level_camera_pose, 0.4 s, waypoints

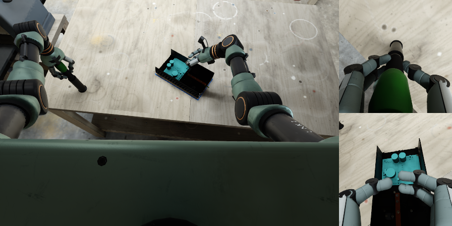R 98 682 548, -65 70 29, 56 17 81, 9, tips 0 -14 129, 12 12 131, -12 12 131. L -496 676 470, -3 100 -2, 71 3 70, 20, tips 0 19 144, 12 -16 146, -12 -20 146. Base. Camera 830, 0 93 36, 100 0 0
R524671387435570529556517581009t500500500i500500500m500500500 L376669367497600498571503570020t500500500i500500500m500500500 B500500500

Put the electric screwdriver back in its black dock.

R525671387435570529556517581008t500501500 L376669368497600498571503570005t500485494i500510496m500513495
